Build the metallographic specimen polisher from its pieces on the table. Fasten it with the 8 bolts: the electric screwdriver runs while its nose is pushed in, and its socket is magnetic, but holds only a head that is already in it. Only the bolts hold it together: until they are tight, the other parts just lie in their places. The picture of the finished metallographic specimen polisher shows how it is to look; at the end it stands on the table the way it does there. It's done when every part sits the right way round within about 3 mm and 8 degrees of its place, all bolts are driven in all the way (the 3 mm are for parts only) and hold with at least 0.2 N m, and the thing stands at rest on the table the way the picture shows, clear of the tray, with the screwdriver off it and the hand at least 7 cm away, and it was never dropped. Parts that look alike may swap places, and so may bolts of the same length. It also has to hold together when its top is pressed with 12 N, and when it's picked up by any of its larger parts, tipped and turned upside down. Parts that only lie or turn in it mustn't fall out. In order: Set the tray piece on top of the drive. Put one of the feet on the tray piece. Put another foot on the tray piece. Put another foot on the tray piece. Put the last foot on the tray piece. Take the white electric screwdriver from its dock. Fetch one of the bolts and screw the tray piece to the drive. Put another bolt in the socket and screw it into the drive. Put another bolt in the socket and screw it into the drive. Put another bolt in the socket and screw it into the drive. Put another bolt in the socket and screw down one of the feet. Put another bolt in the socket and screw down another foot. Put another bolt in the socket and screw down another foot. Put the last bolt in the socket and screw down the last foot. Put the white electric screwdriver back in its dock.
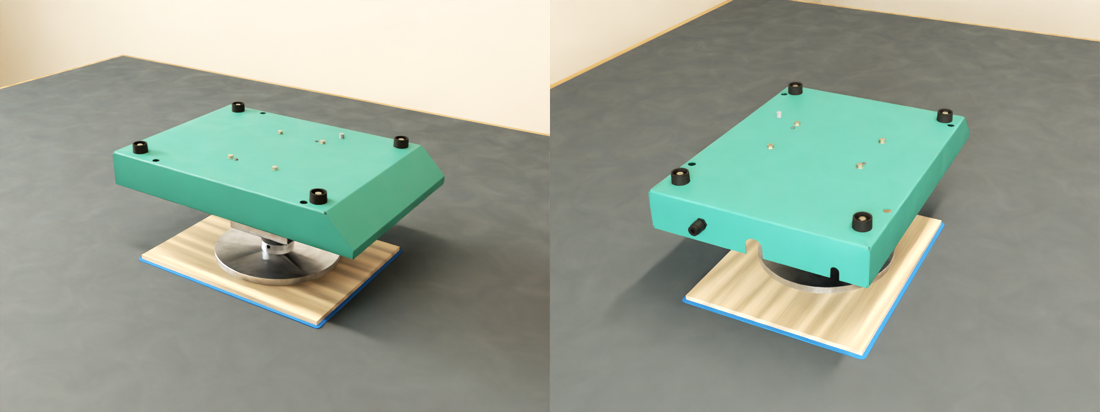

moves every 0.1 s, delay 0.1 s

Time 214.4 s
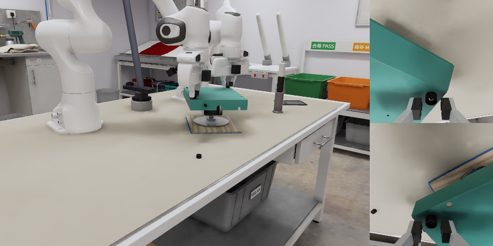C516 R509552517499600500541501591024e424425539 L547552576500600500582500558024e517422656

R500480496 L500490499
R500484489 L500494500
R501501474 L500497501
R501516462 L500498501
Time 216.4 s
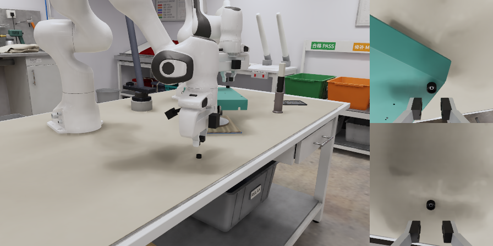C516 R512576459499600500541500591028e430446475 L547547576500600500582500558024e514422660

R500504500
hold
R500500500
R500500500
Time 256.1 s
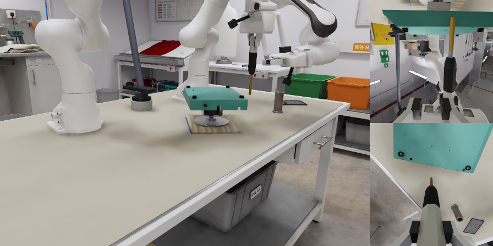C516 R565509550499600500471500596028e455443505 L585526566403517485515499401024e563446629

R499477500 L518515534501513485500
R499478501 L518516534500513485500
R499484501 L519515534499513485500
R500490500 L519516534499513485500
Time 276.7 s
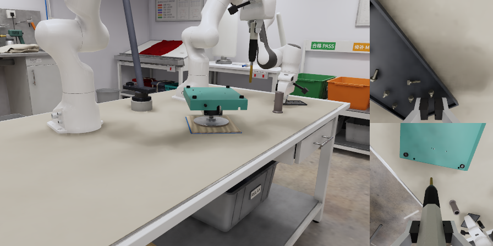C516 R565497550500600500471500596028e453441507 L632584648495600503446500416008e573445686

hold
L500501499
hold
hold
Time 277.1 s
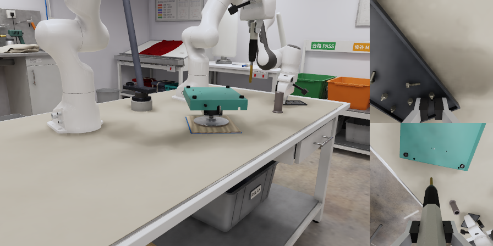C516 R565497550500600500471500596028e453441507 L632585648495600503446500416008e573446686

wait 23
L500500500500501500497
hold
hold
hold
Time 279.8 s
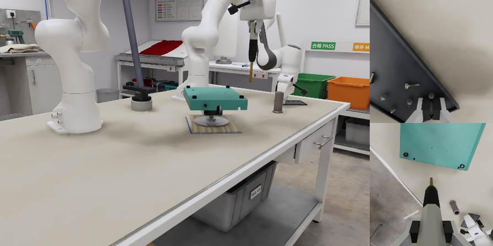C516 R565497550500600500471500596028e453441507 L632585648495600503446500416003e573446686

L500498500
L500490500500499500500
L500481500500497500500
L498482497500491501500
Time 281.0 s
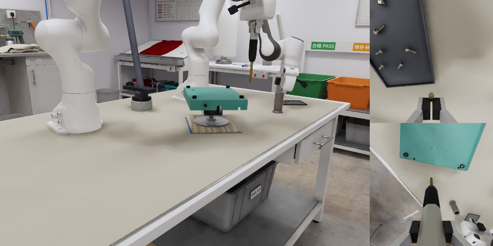C516 R565497550500600500471500596028e453441507 L626575642485599503492501400002e566438680

L492494493502482503500
L492494493502482503500
L492493493502482503500
L492494493501482503500
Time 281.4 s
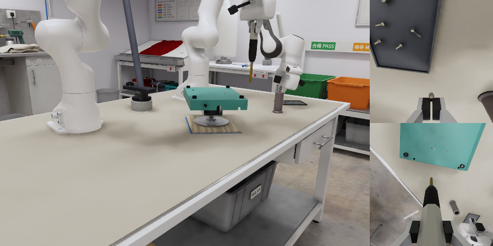C516 R565497550500600500471500596028e453441507 L623572639481598500520504402002e564436677

L492493493502483503500
L492494493502483504500
L492494493503482504500
L492495493504482504500
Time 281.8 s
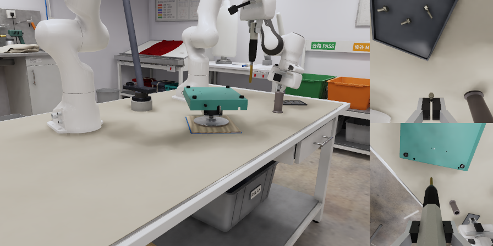C516 R565497550500600500471500596028e453441507 L620570637477597498541508409002e561434675

L492495492504483504500
L492496492504483505500
L493495493505483505500
L492495492505483505500
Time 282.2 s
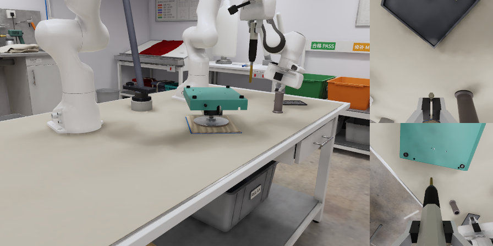C516 R565497550500600500471500596028e453441507 L616568633471596497566517426002e559432672

L492495491505483504500
L492496492505483504500
L493495493505483505500
L493494493504483505500
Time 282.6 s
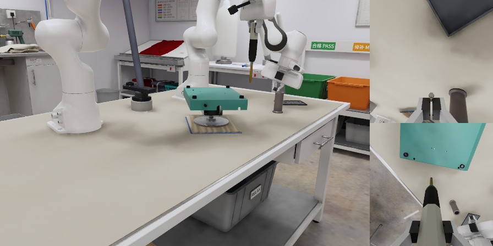C516 R565497550500600500471500596028e453441507 L613566630466594496580527447002e558431669

L493494492504483504500
L492495491505483504500
L492496492505483505500
L493496492505483505500
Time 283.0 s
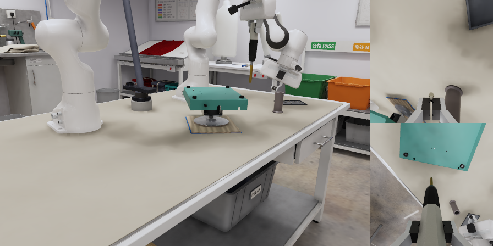C516 R565497550500600500471500596028e453441507 L610564627462592493588534468002e556430667

L493495491506484505500
L492495490507484506500
L492496490507484506500
L491496490507485507500
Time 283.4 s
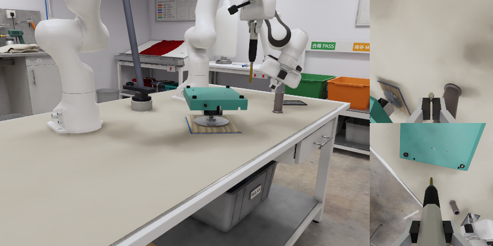C516 R565497550500600500471500596028e453441507 L607561622456589491590544498002e555430665

L491496490507485507500
L492496490507484506500
L492496489508485506500
L492495489508485506500
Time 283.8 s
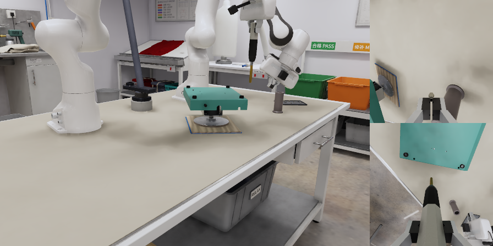C516 R565497550500600500471500596028e453441507 L603560618450586490583551524002e555430664

L491495489507485507500e501500501
L491495489507485507500
L491496489508485507500
L491496488508485507500
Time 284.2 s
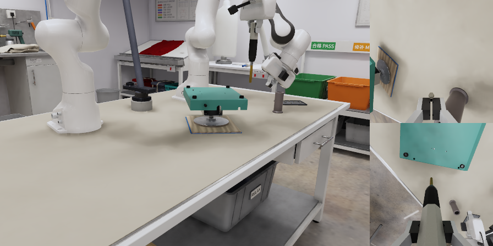C516 R565497550500600500471500596028e453441507 L599558613444582488569554547002e556430663

L491496488509485507500
L491496487509486508500
L491496486509487509500
L491496486509487509500
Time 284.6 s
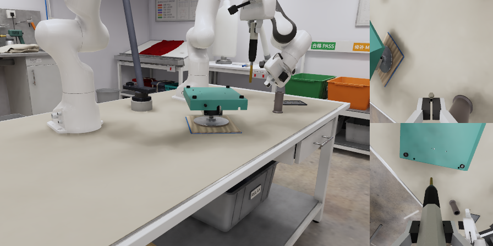C516 R565497550500600500471500596028e453441507 L596556608438577485551553568002e556431662

L491496486509487509500
L491495485509487509500
L491495484510487509500
L490496483510488509500
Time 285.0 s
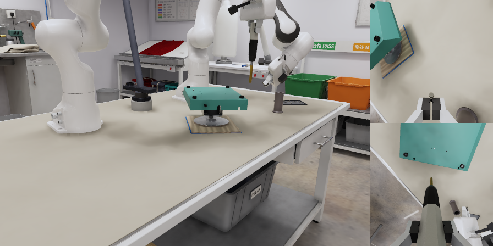C516 R565497550500600500471500596028e453441507 L592554602431571483529548583002e559432661

L490496482510488510500
L489497481509489511500
L489497479509490512500
L489498477510490512500
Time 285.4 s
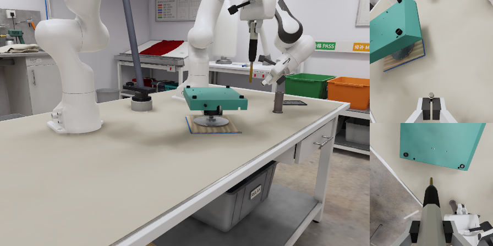C516 R565497550500600500471500596028e453441507 L587553594424563481507537593002e562434659

L490498475510490512500
L489499472509491513500e518514497
L488499470508492515500
L487499467507493516500
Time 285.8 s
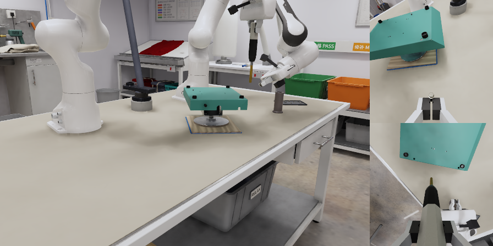C516 R565497550500600500471500596028e453441507 L583552583417551478488522597002e568439657

R500499500 L488500464507494516500
L488502460506494517500
L487503457504495517500
L486505457503497517500
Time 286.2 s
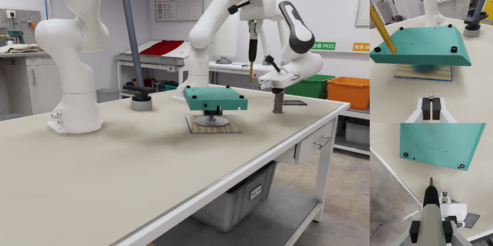C516 R565497550500600500471500596028e453441507 L578552567409532475476508597002e578449652

L485505459501498516500
L482503469500498512500
L480500480500498506500
L482497490500499502500
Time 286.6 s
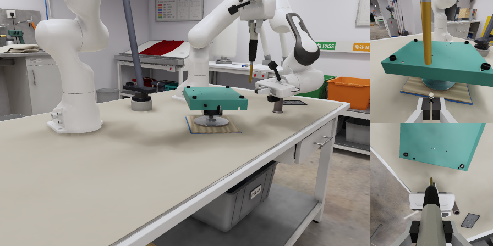C516 R565497550500600500471500596028e453441507 L571554552405514473473500596002e586462645

R500499500 L486497496e499497502
L492498499
L495499499
L496499499
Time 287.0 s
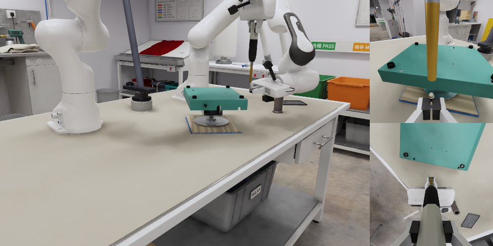C516 R565497550500600500471500596028e453441507 L566553550405513472472500596002e586462645

hold
L499500500
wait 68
L500499500
L499495500
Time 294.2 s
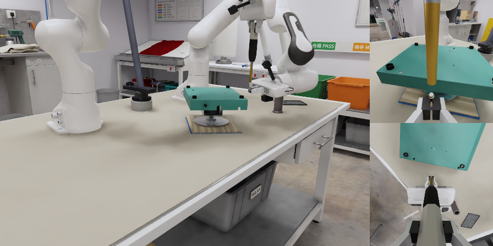C516 R565497550500600500471500596028e453441507 L565552550405513472472500596002e585461644

L499492500
L499491500
L499492500
L499493500
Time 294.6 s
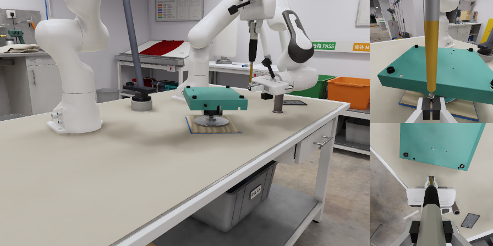C516 R565497550500600500471500596028e453441507 L564550550405513472472500596002e584459645

L500495500
L501496500
L500496500
L500496500
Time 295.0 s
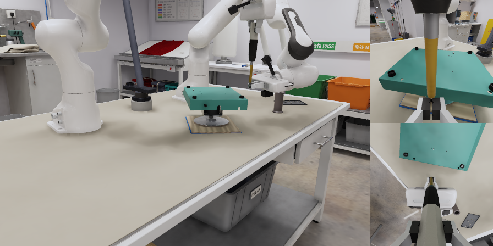C516 R565497550500600500471500596028e453441507 L564548550405513472472500596002e583458645

L499496499
L500495499
L500495500
L500496500
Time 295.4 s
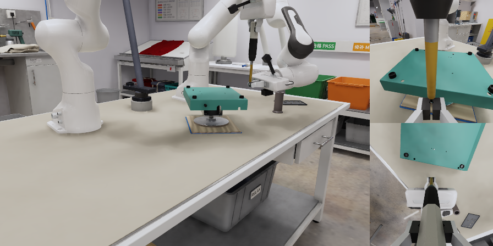C516 R565497550499600500471500596028e453441508 L564546550405514472472500596003e583457646

hold
hold
L500498500
L500498501
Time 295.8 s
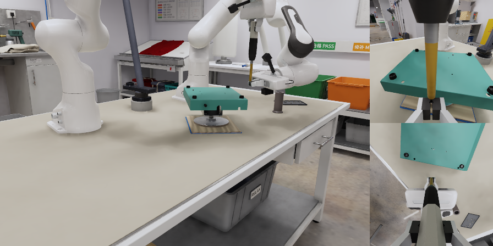C516 R565496550499600500471500596028e453441508 L564546550405514472472500596002e582456646

L499498501
R500504500
R500503499 L499498499
L499498499500499501500
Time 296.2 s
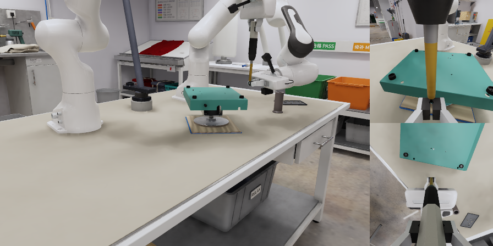C516 R565496550499600500471500596028e453441508 L564545550405514472472500596003e582456646

L500497499499499502500
L501498499499500504500
L500498500499500505500
L499498501498500506500
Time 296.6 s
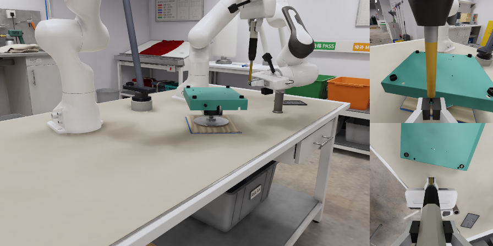C516 R565496550500600500471500596028e453440508 L564545550405511472472500596003e583457646

L499497500498499505500
L499498500499500505500
R500499500500500500500 L500500500500500500500
hold
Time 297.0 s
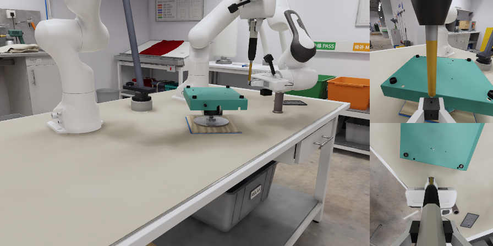C516 R565496550499600500471500596028e453441508 L564545550404503472472500596000e585460646

hold
hold
hold
hold
hold
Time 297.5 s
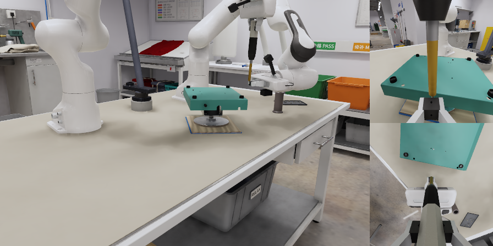C516 R565496550499600500471499596028e453441508 L564545550404505471471500596000e585460646

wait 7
L500499500500500500513
hold
hold
hold
L503502501
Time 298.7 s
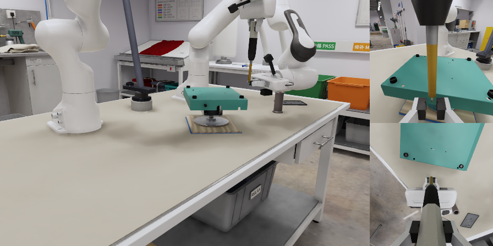C516 R565496550499600500471500596028e453441508 L564545550404505472472500596013e585460646

L508505503
L515506505
L523504507
R495499501 L527501510502500499497
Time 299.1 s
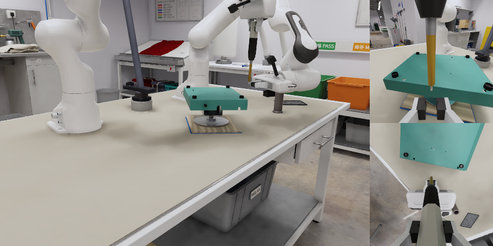C516 R565496550499600500471500596028e453441508 L569547551404505472471500596013e586461647

R485499502 L528501516507499497500
R473499503 L525500521511499496500
R460499505 L520500524515498495500
R455500505500500500500e454472513 L514499523515498494500
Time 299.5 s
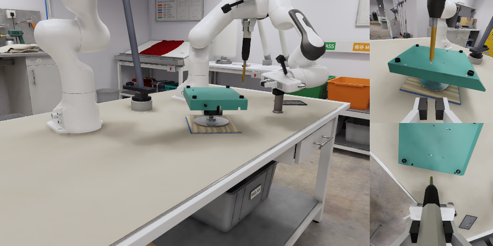C516 R557496551500600500471500596028e447436508 L580547559405512471470490595010e586460649

R460501505 L510499519513498494500
R466503502 L508500516511499495500
R467503503e472490502 L508500516510499496503
R460503504e475499469 L511500519512498495500
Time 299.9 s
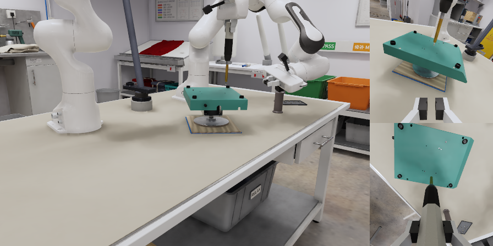C516 R541498552500600500471500596028e429426515 L584547567407525472466475591010e581452651

R451500504 L513502524515496494500
R451498504501500500500 L514502526517496493497
R457499504500500500500 L515503527517495493500
R472502502 L515504526516495493500
